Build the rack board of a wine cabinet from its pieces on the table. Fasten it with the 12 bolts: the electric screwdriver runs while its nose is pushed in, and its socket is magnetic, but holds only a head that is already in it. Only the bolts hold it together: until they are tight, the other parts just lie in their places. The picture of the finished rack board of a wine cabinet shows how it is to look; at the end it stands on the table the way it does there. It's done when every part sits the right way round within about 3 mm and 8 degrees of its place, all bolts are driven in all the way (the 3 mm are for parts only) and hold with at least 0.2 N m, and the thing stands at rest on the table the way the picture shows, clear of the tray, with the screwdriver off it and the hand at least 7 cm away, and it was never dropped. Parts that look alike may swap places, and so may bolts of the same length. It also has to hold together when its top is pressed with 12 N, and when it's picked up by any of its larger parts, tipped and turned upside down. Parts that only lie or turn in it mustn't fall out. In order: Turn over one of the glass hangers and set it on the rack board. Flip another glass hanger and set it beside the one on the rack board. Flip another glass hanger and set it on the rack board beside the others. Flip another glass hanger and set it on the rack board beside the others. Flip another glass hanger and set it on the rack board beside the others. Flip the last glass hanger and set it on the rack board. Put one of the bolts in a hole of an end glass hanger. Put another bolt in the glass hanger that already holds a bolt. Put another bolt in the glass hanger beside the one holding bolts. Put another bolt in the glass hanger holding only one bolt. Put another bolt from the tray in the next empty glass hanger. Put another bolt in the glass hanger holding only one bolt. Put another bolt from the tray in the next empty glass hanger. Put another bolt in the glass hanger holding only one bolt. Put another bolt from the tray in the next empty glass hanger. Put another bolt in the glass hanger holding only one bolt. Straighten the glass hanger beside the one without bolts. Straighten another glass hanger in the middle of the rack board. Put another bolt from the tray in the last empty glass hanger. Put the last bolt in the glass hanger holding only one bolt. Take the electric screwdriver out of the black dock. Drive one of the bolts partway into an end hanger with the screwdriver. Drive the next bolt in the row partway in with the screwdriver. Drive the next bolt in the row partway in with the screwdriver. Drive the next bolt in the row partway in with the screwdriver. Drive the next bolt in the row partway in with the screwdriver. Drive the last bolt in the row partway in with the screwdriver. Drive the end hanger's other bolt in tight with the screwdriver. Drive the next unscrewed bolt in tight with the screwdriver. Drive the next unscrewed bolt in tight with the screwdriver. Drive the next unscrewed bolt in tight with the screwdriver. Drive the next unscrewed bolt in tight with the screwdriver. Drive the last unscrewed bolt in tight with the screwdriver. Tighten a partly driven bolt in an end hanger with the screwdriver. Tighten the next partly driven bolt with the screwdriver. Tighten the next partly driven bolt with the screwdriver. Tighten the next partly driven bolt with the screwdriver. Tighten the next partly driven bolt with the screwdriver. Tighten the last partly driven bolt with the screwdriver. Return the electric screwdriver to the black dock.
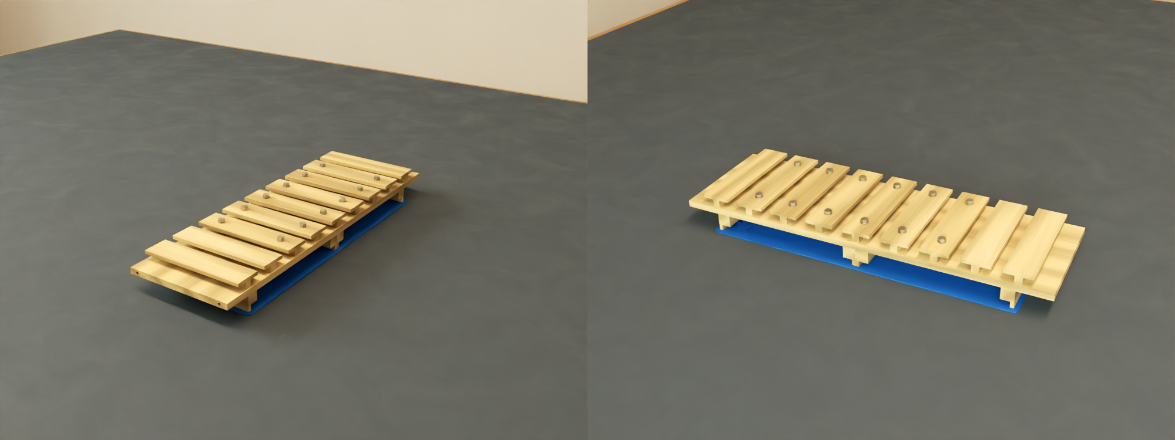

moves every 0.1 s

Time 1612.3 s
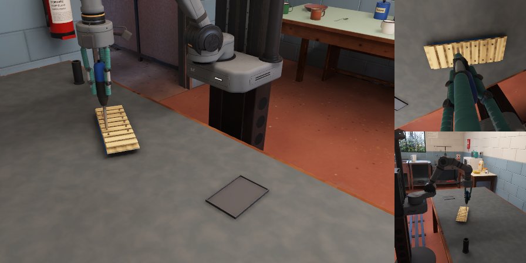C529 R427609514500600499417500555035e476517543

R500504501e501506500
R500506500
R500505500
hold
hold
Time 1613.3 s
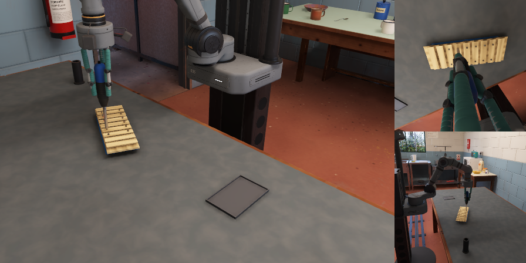C529 R427610514500600499417501555035e476519543

hold
hold
hold
hold
hold
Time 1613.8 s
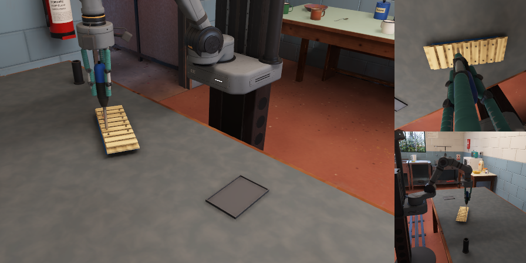C529 R427610514500600499417500555035e476519543

hold
hold
hold
hold
hold
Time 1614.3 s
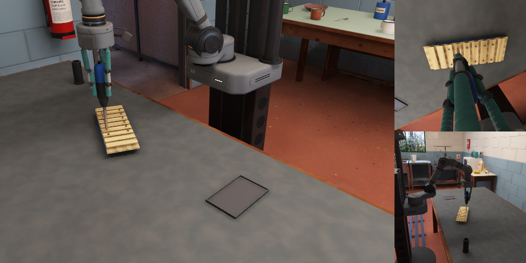C529 R427610514500600499417501555035e476519543

hold
hold
hold
hold
hold
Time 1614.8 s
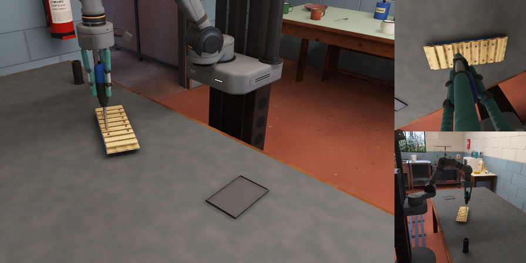C529 R427610514500600499417501555035e476519543

hold
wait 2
R500503500
R500504500
R500504500
R500504500
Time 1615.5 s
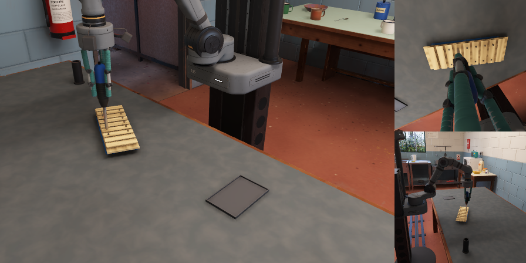C529 R427610514500600499417500555035e476519543

hold
R500504501
hold
R500504500
hold
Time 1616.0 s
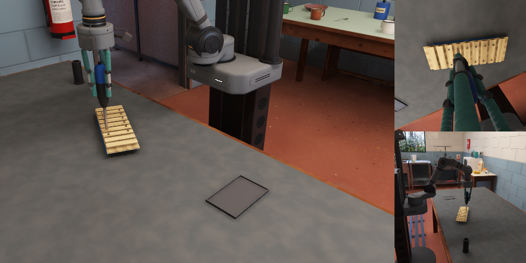C529 R427610514500600499417501555035e476519543

R500505500
hold
hold
hold
hold
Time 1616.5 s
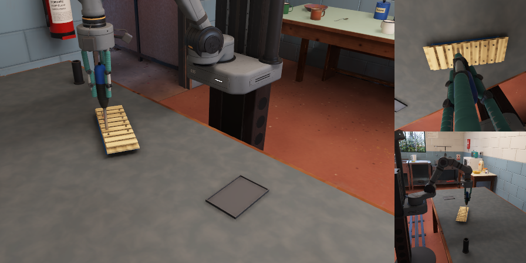C529 R427611514500600499417501555035e476519543

R500504500
R500505500
hold
hold
hold
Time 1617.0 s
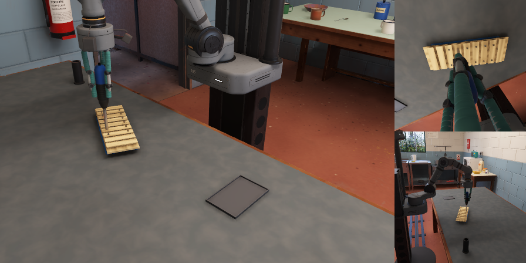C529 R427611514500600499417501555035e476519543

hold
hold
R500505500
hold
hold
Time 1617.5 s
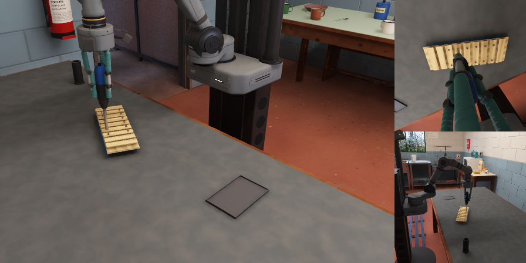C529 R427611514500600499417500555035e476519543

hold
hold
hold
hold
R500505501501501500500
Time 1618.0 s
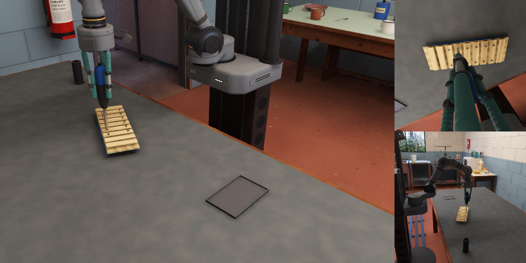C529 R427611514500600499416500555035e476519543

hold
hold
hold
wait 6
Re487496515
hold
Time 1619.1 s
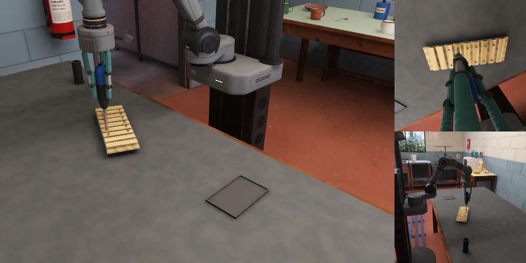C529 R427611514499600500417499555035e475519544

R499504502
hold
hold
hold
hold
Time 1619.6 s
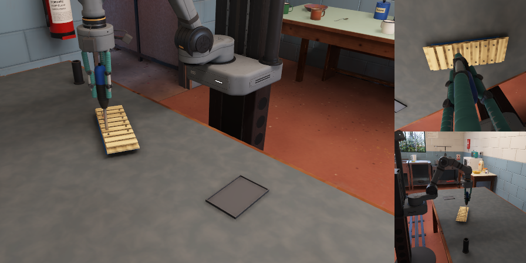C529 R427611514500600499417500555035e473518547

hold
hold
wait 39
R500504500501499500500
R500504500501496500500
R500501500501493500500
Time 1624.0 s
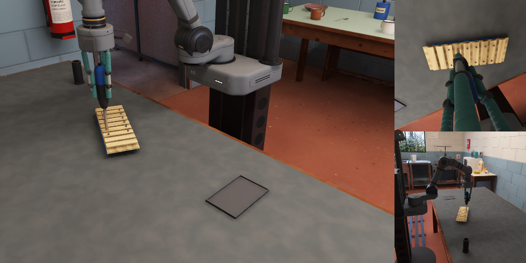C529 R427611514500600499415500553035e473518547

R500489499
R501478499501498500500
R501481500
R499490501
R496499505500501500500
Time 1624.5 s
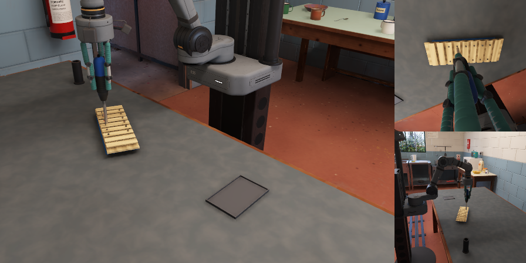C529 R427604514500600500413500549035e474517548

R493502509500502500500
R492503512500503500500
R491503512500504500500
R491504511500503500500
R493503509500502500500
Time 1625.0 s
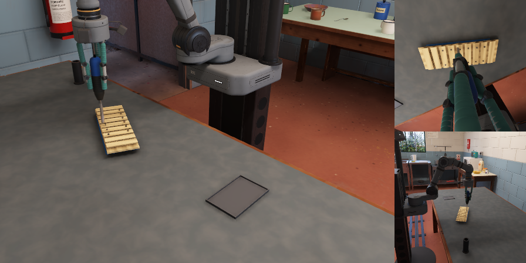C529 R423607520500600500416500554035e471517550

R497501505
hold
hold
hold
hold
hold
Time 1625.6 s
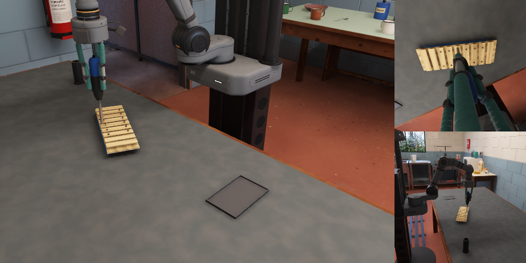C529 R422607521500600500416500554035e470517551

hold
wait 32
R501499501500497500500
R502499502500493500500
R503499502500487500500
R504498501500483500500
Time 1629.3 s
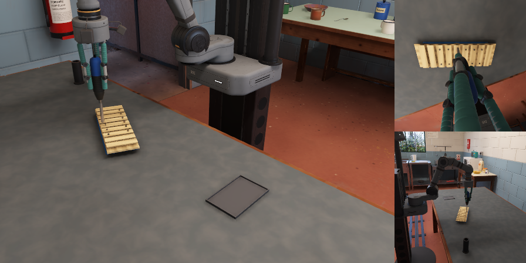C529 R423607521500600500409500542035e471517551

R504499501500481500500
R503499501500480500500
R503498501500483499500
R503498501500488499500
R502499501500493500500
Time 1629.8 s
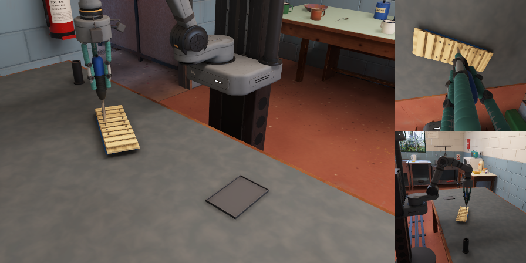C529 R424607522500600500401500514035e471516553

R501499500
hold
hold
hold
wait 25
R500500500
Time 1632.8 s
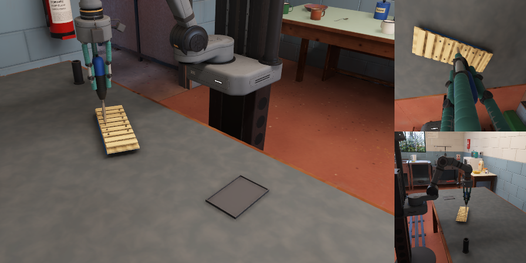C529 R424607522500600500401500513035e472516553

R500502500
R500504501e501505499
hold
R501500500
hold
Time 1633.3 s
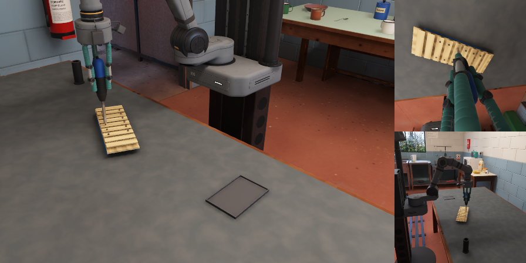C529 R424608522500600500401500513035e472518553

hold
hold
hold
hold
hold
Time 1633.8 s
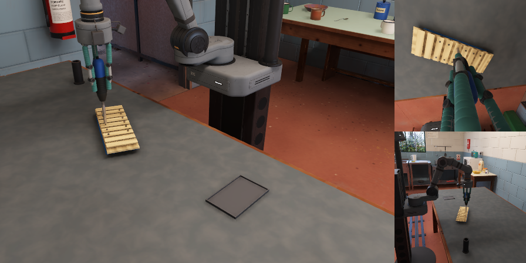C529 R424608522500600500401500513035e472518553

hold
R500500500
hold
hold
hold
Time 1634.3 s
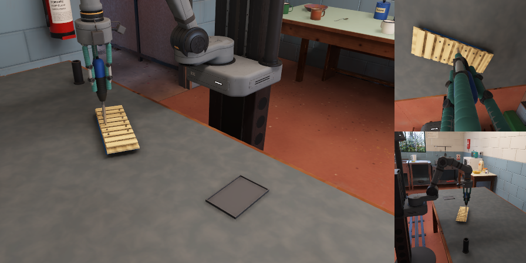C529 R424608522500600500401500513035e472518553

hold
hold
hold
hold
hold
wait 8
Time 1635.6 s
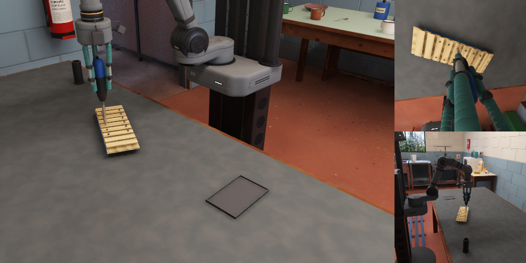C529 R424608522500600500401500513035e472518553

hold
hold
hold
hold
hold
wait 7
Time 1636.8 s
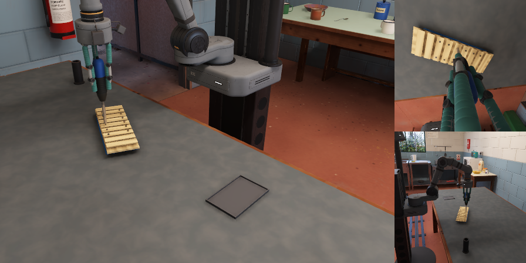C529 R424608522500600500401500513035e472518553

hold
R500499499
R500499498
hold
hold
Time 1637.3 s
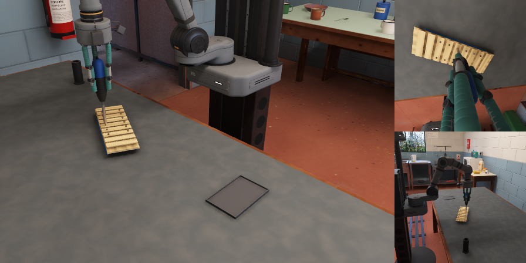C529 R424609521500600500401500513035e472518552

hold
hold
hold
hold
hold
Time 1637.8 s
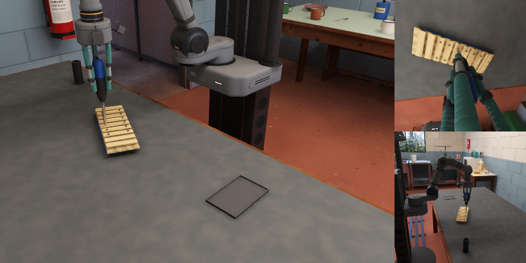C529 R424609521500600500401500513035e472518552

hold
hold
hold
hold
hold
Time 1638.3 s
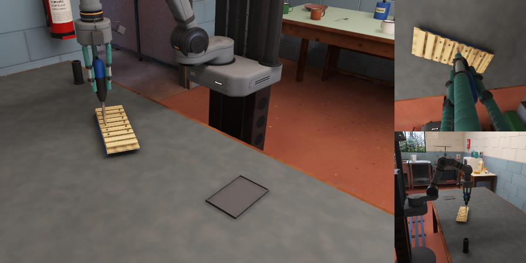C529 R424609521500600500401500513035e472518552

hold
hold
hold
hold
hold
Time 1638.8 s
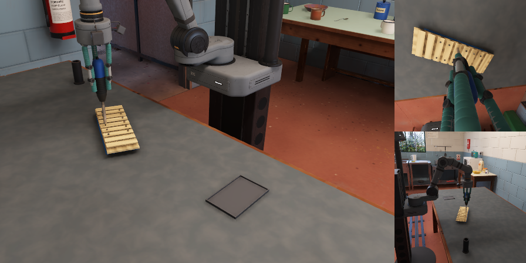C529 R424609521500600500401500513035e472518552

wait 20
R500500500
hold
R500500500
hold
hold
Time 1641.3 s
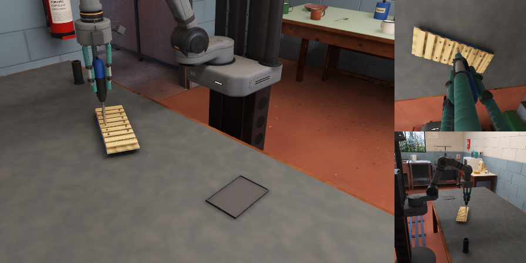C529 R424609521500600500401500513035e471518552

hold
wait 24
R500501500
R500503500e501506501
R500506500
hold
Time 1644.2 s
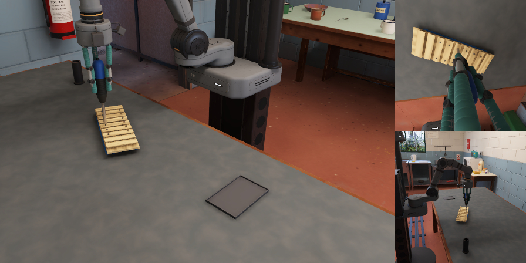C529 R424610521500600500401500513035e472519552

R500503500
hold
hold
hold
hold
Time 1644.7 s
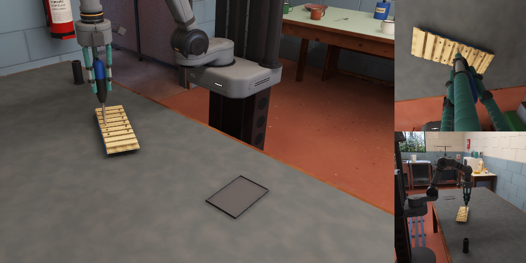C529 R424610521500600500401500513035e472519552

hold
hold
hold
R500503500
hold
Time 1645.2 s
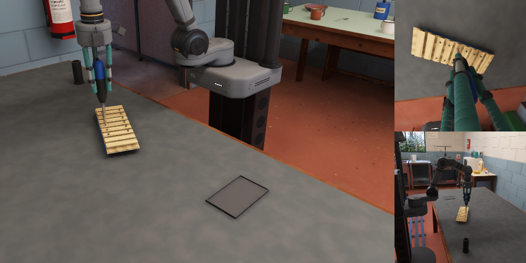C529 R424610521500600500401500513035e472519552

hold
hold
hold
hold
hold
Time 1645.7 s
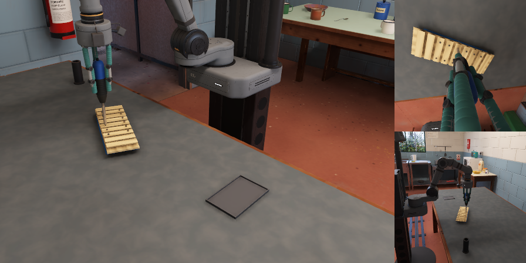C529 R424610521500600500401500513035e472519552

hold
hold
hold
hold
hold
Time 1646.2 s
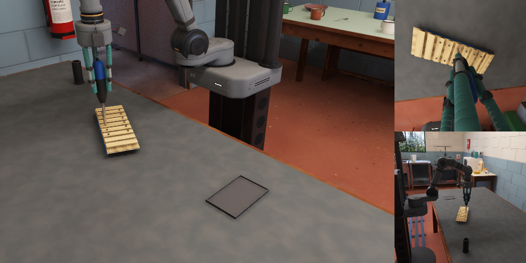C529 R424610521500600500401500513035e472519552

hold
hold
hold
hold
hold
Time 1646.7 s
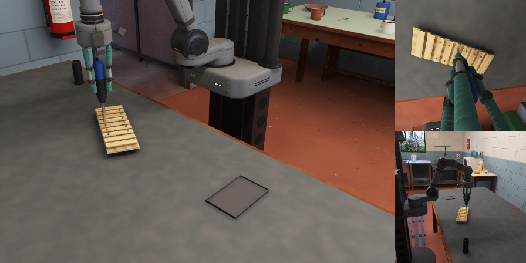C529 R424610521500600500401500513035e472519552

R500503500
R500504500
hold
hold
R500504500
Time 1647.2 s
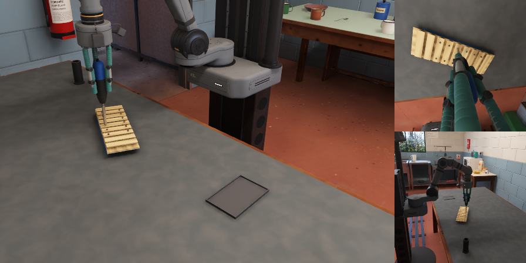C529 R424610521500600500401500513035e472519552

hold
hold
R500504500
hold
hold
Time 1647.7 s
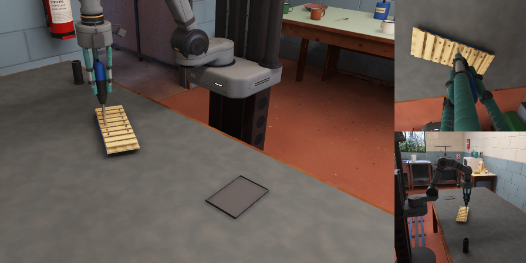C529 R424611521500600500401500513035e472519552

hold
R500504500
hold
R500504500
hold
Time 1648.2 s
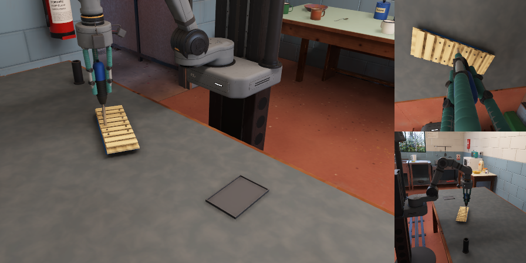C529 R424611521500600500401500513035e471519552

R500504500
hold
R500504500
hold
R500504500
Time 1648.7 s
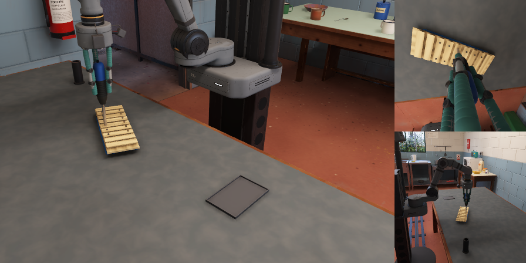C529 R424611521500600500401500513035e471519552

hold
R500504500
hold
R500505500
hold
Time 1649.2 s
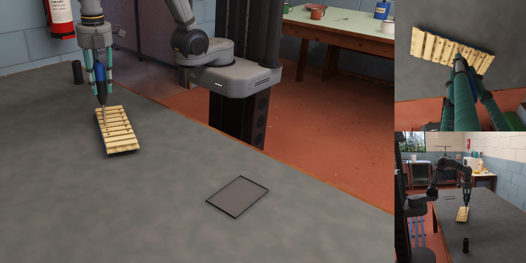C529 R424611521500600500401500512035e471519552

R500504500
hold
hold
hold
R500505500
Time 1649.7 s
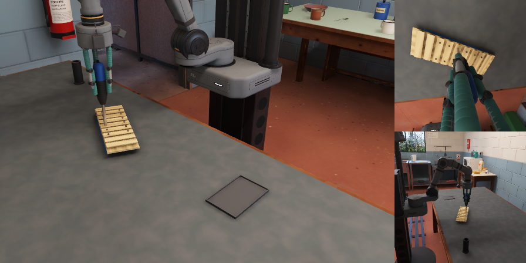C529 R424611521500600500401500513035e471519552

hold
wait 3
Re491502512
hold
hold
hold
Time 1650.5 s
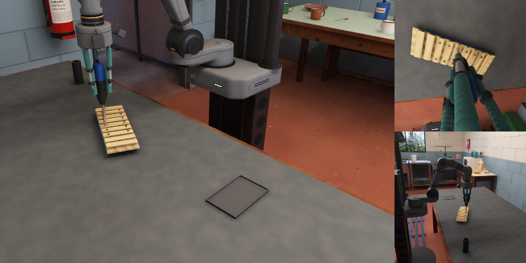C529 R424611522500600499401500513035e469520555

hold
hold
hold
hold
hold
hold
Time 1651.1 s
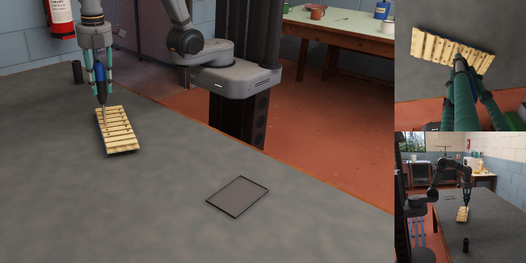C529 R424611521500600500401500513035e469520555

hold
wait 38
R500505500500496500500
R500503500500493500500
R500491500500494500500
R500478500
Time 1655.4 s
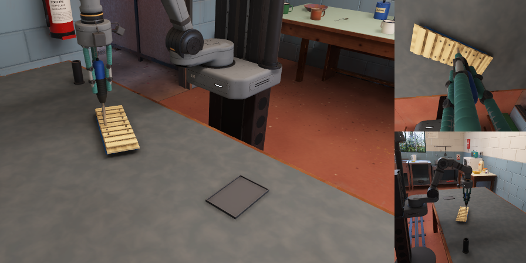C529 R424609521500600500400500506035e470520556

R500479501
R500487502
R496498505500502500500
R491503510500504500500
R490504514500504499500
